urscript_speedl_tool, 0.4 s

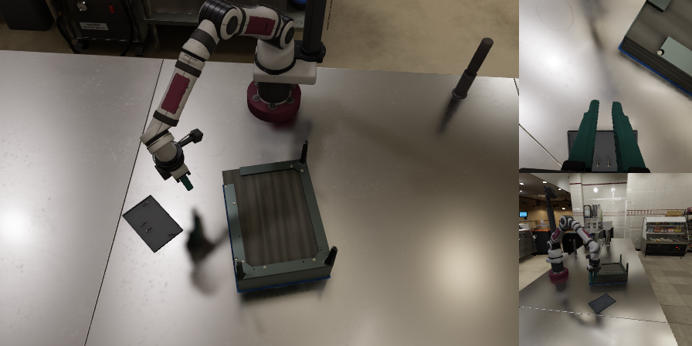R -194 1015 621, 11 98 15, 59 6 -81, 17. Camera 1108, 0 84 54, 100 0 0

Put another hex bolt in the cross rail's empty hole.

speedl(in_tool([-0.174, -0.081, 0.073, -0.10, -0.62, 0.20]), a=5)
rq_move(199)
